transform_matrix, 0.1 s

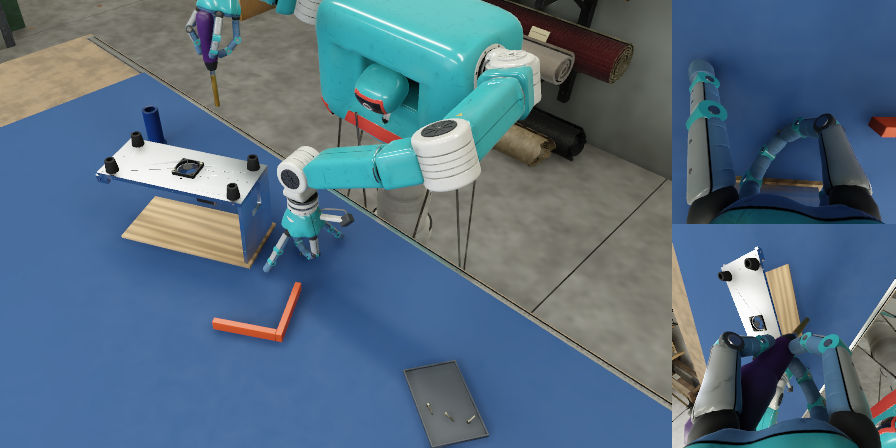R 410 -201 335, 40 9 -91, -78 55 -29, 24, tips 0 -22 121, 16 0 118, 0 15 118, -20 0 120. L 446 100 8, 0 1 -100, 19 98 1, 0, tips 0 5 110, 88 0 116, 0 -6 111, -88 0 116. Base. Camera 1054 800 910, -53 -53 -66, -71 70 1
right matrix: -0.476 -0.783 0.400 0.410 -0.828 0.552 0.095 -0.201 -0.295 -0.286 -0.912 0.335; gripper: 0.024; thumb: 0.000 -0.022 0.121; index: 0.016 0.000 0.118; middle: 0.000 0.015 0.118; ring: -0.020 0.000 0.120
left matrix: -0.981 0.193 0.000 0.446 0.193 0.981 0.007 0.100 0.002 0.006 -1.000 0.008; gripper: 0.000; thumb: 0.000 0.005 0.110; index: 0.088 0.000 0.116; middle: 0.000 -0.006 0.111; ring: -0.088 0.000 0.116
base: 0.000 0.000 0.000

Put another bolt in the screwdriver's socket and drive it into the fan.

right matrix: -0.476 -0.783 0.401 0.410 -0.828 0.552 0.095 -0.201 -0.296 -0.287 -0.911 0.336; gripper: 0.009; thumb: 0.000 0.004 0.103; index: -0.006 -0.011 0.103; middle: -0.001 0.002 0.111; ring: 0.010 -0.010 0.099
left matrix: -0.981 0.194 -0.001 0.445 0.194 0.981 0.006 0.100 0.002 0.006 -1.000 0.012; thumb: 0.000 0.000 0.107; index: 0.086 0.000 0.117; middle: 0.000 0.002 0.105; ring: -0.086 0.000 0.117
